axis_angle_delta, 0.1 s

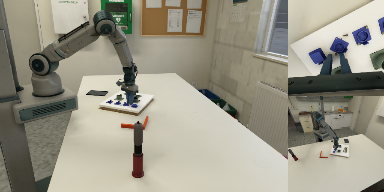R 513 -128 48, 0 0 -100, -15 99 0, 19. Base. Camera -253 -1186 569, 60 72 -34, 77 -64 2

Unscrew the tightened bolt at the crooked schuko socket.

position: 0.0 -0.3 0.0; rotation: 0.00 0.00 -1.00 25.1; gripper: 1.3
base: 0.0 0.0 0.0
